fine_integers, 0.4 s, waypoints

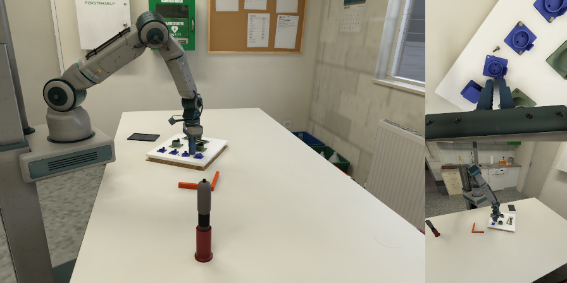R 513 -131 48, 0 0 -100, 27 96 0, 10. Base. Camera -253 -1186 569, 60 72 -34, 77 -64 2
51267,-13106,4754,-4258,-31097,-35,1001,0,0,0

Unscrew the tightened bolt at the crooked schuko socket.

51091,-13439,4730,-12610,-28755,-62,1001,0,-1,0
